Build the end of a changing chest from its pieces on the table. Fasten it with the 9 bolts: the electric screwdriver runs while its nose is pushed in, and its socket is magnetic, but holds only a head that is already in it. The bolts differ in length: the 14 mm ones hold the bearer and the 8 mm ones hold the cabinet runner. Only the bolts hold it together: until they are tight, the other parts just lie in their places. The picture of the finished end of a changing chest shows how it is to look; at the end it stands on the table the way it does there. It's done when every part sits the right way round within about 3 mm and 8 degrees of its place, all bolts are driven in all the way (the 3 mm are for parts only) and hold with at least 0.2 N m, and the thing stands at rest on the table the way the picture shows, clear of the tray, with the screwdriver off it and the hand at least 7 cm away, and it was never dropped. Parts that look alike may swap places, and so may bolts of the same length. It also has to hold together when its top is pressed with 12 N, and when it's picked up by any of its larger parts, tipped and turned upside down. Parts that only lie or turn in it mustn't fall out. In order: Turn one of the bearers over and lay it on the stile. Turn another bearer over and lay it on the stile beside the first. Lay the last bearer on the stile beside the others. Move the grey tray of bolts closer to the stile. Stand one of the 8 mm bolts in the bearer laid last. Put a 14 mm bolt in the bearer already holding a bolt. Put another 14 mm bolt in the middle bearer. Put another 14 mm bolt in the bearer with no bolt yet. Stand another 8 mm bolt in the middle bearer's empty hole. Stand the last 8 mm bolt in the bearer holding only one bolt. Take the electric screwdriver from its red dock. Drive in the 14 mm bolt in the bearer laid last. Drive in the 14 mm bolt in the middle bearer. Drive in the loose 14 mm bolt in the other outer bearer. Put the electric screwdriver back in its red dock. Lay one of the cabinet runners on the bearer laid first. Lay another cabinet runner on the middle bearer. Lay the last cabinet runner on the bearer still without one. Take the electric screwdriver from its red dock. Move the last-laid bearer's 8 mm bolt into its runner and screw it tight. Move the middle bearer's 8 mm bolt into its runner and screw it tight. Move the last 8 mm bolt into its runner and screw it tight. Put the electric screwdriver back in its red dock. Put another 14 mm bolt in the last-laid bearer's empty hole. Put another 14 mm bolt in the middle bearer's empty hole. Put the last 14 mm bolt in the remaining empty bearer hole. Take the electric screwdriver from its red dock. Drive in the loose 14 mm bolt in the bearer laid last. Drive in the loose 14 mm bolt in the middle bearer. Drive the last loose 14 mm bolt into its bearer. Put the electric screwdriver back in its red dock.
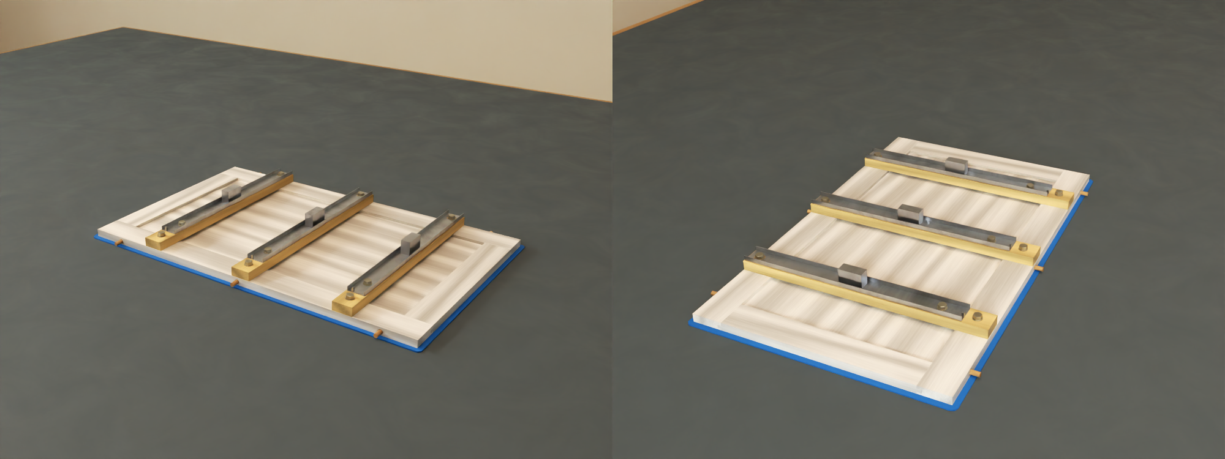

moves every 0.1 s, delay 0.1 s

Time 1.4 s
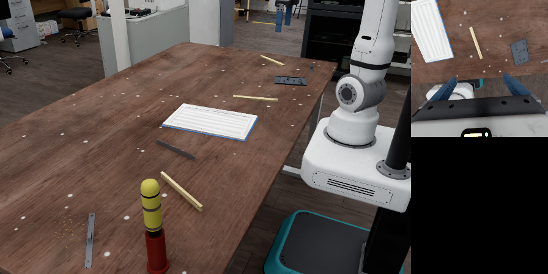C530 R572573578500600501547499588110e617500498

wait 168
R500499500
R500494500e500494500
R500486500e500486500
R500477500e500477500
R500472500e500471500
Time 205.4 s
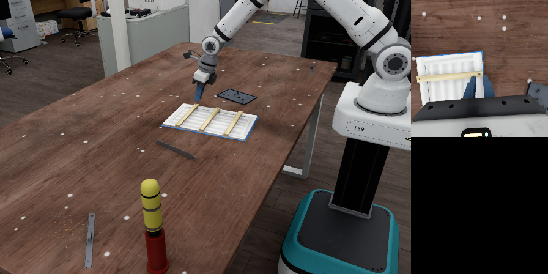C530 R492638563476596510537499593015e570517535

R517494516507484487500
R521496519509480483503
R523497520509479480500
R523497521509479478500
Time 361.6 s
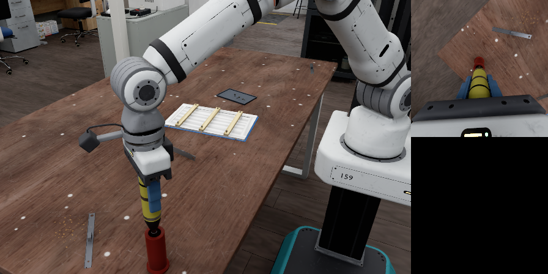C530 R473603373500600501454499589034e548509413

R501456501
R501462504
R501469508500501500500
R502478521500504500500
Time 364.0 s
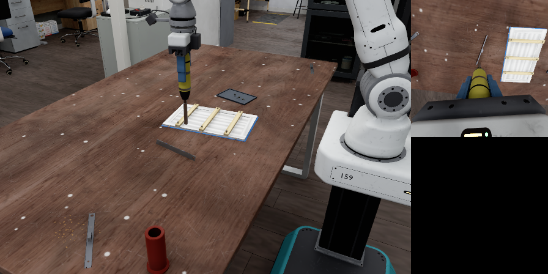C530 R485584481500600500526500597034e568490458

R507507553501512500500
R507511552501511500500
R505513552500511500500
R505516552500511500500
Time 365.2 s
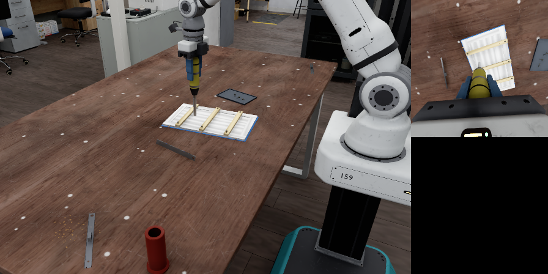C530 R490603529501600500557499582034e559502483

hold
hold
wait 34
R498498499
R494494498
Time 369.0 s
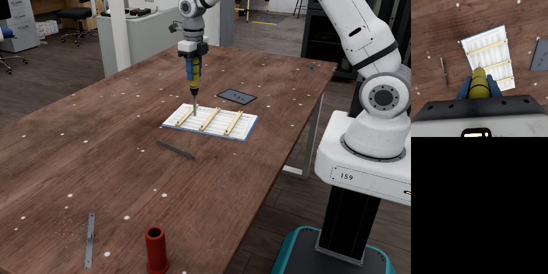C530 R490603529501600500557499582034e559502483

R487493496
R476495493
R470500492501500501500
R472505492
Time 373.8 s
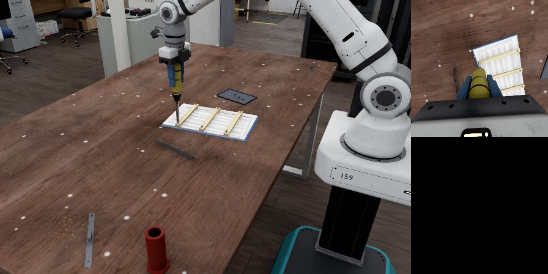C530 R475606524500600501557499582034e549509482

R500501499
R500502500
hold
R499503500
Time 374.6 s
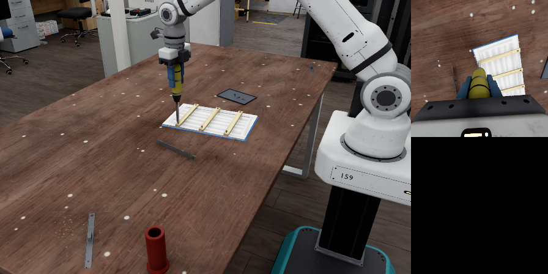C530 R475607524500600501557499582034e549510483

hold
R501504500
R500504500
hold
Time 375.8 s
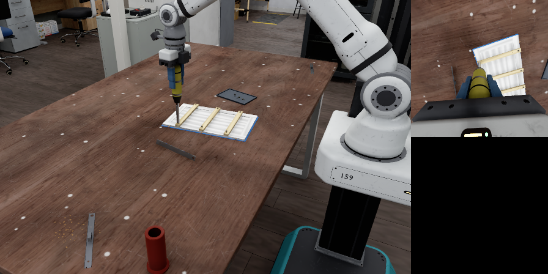C530 R475608524500600501557499582034e548510483

hold
hold
R499504500
hold
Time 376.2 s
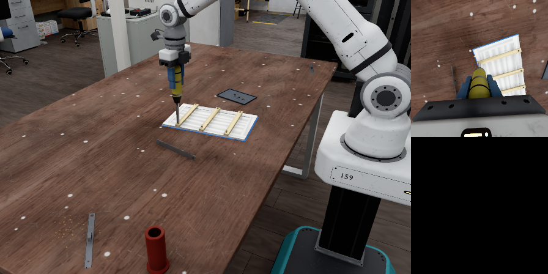C530 R475608524500600501557500582034e548510483

hold
hold
hold
R500504500
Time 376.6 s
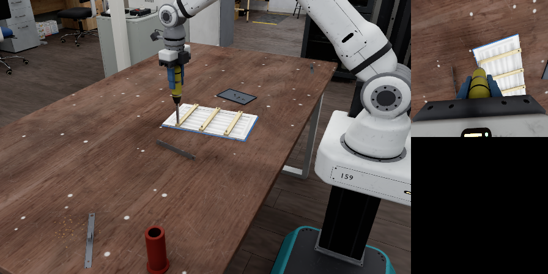C530 R475608524500600501557499582034e548510483

hold
R500504500
hold
hold
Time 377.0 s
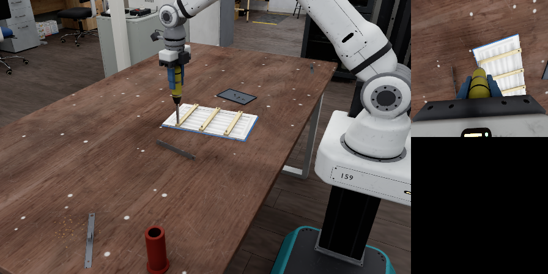C530 R475609524500600501557499582034e548510483

R500504500
hold
R500504500
hold
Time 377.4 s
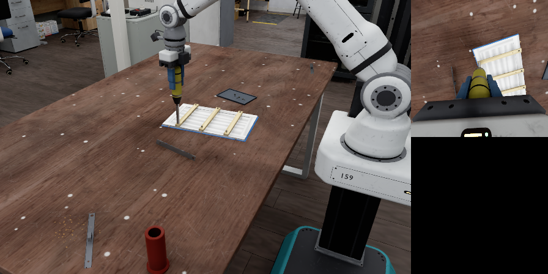C530 R475609524500600501557499582034e548510483

R500505500
hold
R500504501
R500504501
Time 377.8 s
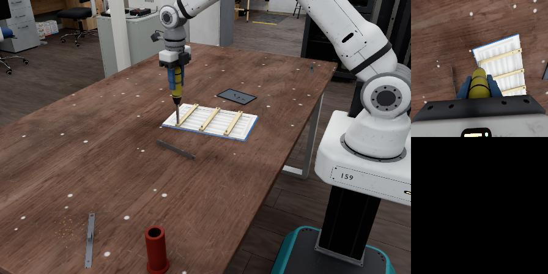C530 R475609524500600501557499582034e548510483

hold
R500504500
R500504500
R500505500
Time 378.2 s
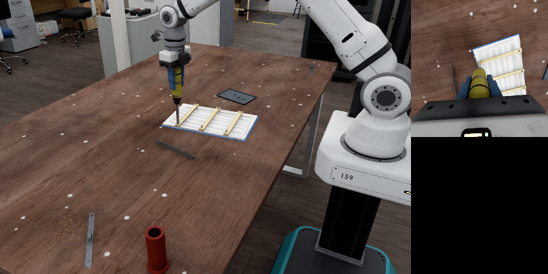C530 R475609524500600501557500582034e548511483

hold
hold
hold
hold
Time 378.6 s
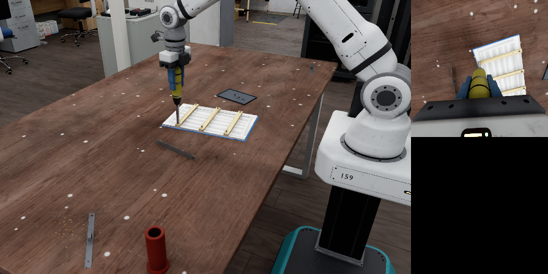C530 R475609524500600501556499583034e548511483

hold
hold
hold
hold
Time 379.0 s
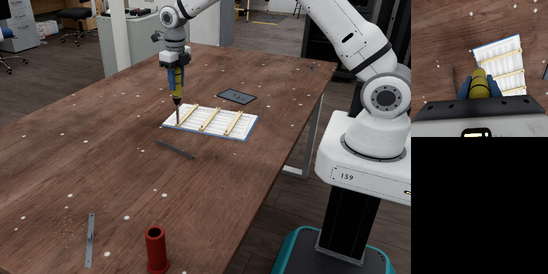C530 R475609524500600501557499582034e548511483

hold
hold
hold
hold
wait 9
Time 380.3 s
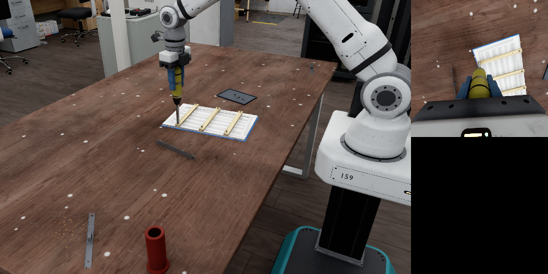C530 R475609524500600501557499582034e548511483

R500497499
R501488499
R501487499
R501489499
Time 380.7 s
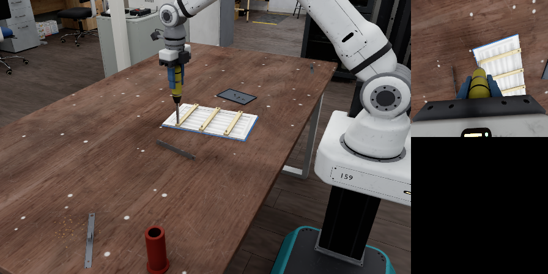C530 R475607524500600501557499582034e549510482

hold
hold
hold
hold
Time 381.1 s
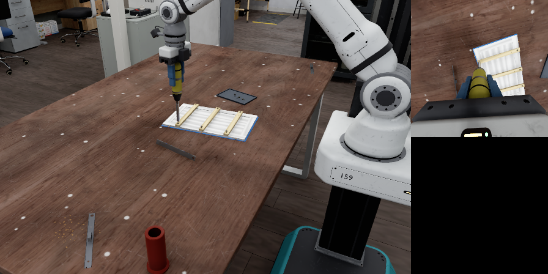C530 R475606524500600501557499582034e549509482

hold
R500499500
hold
hold
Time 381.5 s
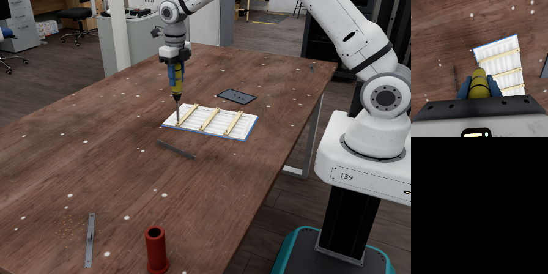C530 R475606524500600501557499582034e549509482

hold
hold
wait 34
R504496498
R511491495
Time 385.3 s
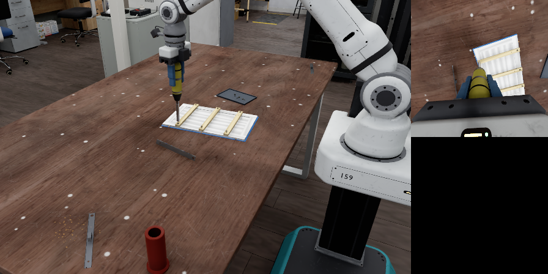C530 R475606524500600501557499582034e549509482

R524489491
R537491486
R540496485
R536499486
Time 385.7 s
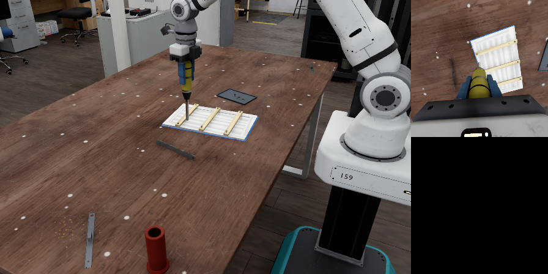C530 R486603519499600501557499582034e556502479

R526503490
R517506493
R509506496
hold
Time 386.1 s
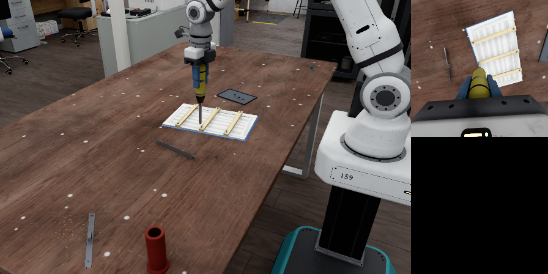C530 R496605516500600501557499582034e563496476

R501499500
hold
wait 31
R500500500
R500502500
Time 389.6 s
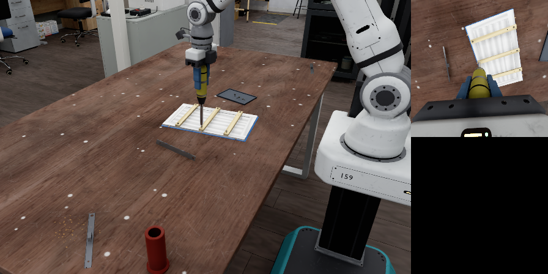C530 R496605516500600501557499582034e564496475

R500502500
R501502501
hold
R500499500
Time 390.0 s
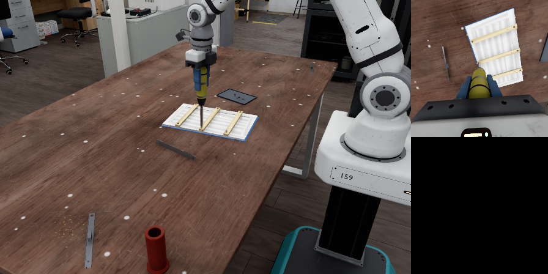C530 R496606516500600501557499582034e563496476

R499499500
R499500500
R500501500
R500503499
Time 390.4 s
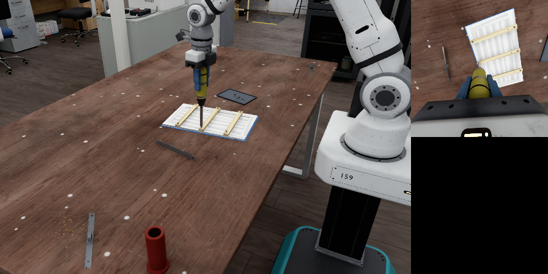C530 R496606516500600501557499582034e563497476

hold
R500504499
R500503500
R501503500
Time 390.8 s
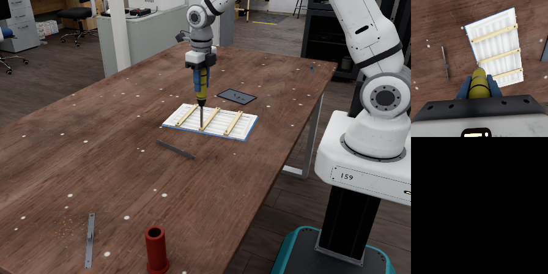C530 R496607516500600501557499582034e563497476

hold
R500502501
R500503501
hold
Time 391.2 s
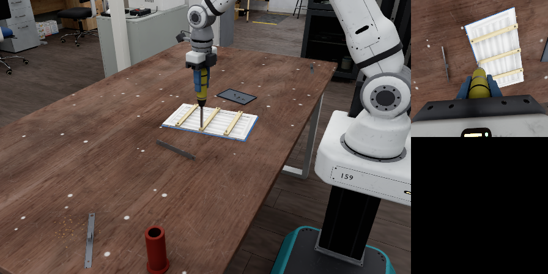C530 R496607516500600501557499582034e563497476

R500504500
hold
hold
hold
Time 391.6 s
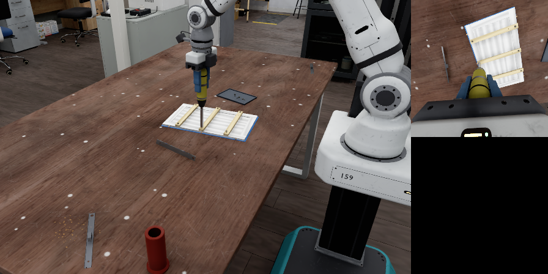C530 R496608516500600501557500582034e562497476

hold
R500504500
hold
hold
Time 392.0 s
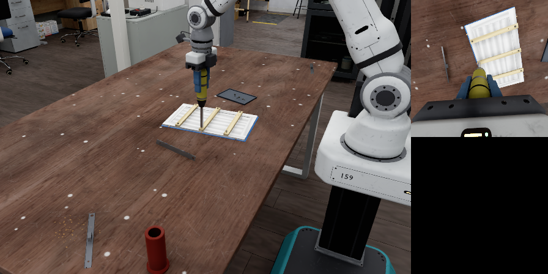C530 R496608516500600501557499582034e562497476

R499504500
hold
R500504500
hold
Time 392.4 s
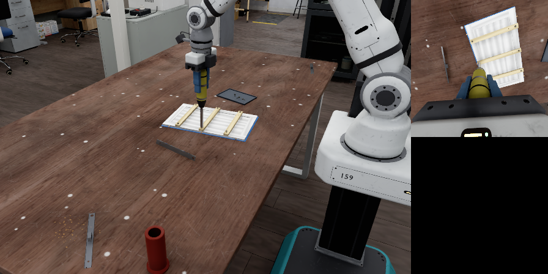C530 R496608516500600501557499582034e562497476

R500504500
hold
hold
R500504500
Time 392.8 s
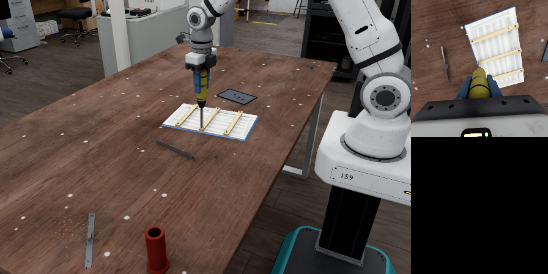C530 R496608516500600501557499582034e562497476

hold
hold
hold
R500504500
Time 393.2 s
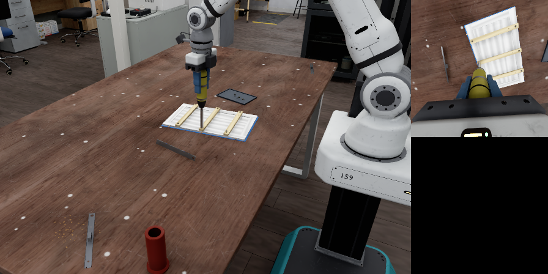C530 R496609516500600501557499582034e562497477

R500504501
hold
hold
R500504500
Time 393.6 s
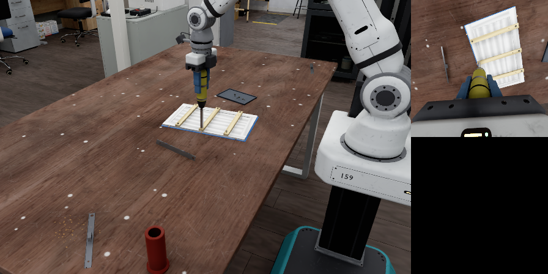C530 R496609516500600500557500582034e562497477

hold
R499504500
R499504500
hold
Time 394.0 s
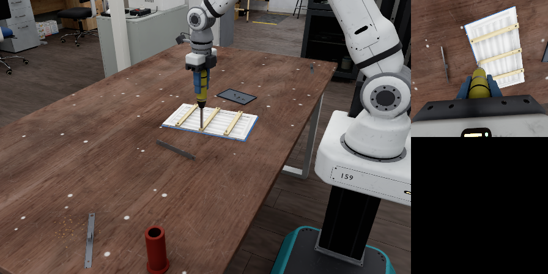C530 R496609516500600501557499582034e562497477

R500504500
hold
R501504500
hold
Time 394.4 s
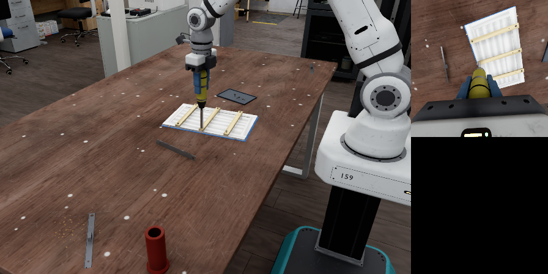C530 R496609516500600501557499582034e562498477

R500504500
hold
R499505499
hold
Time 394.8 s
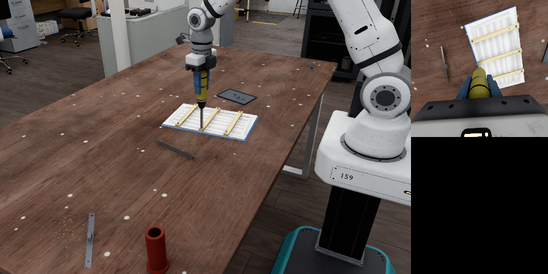C530 R496609516500600501556499583034e562498477

hold
hold
hold
hold
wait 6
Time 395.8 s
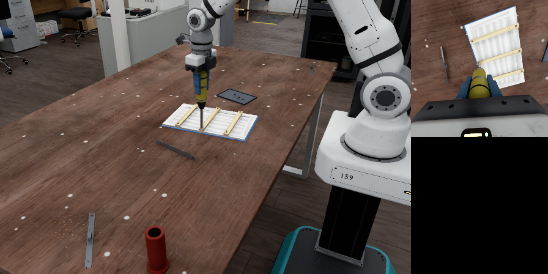C530 R496609516500600501557499582034e562498477

hold
hold
hold
hold
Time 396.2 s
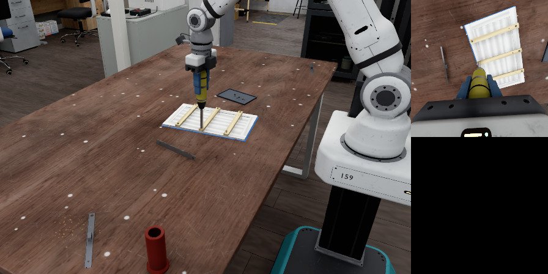C530 R496609516500600501557499582034e562498477

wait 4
R500501500
R501493501
R502487501
R502490500
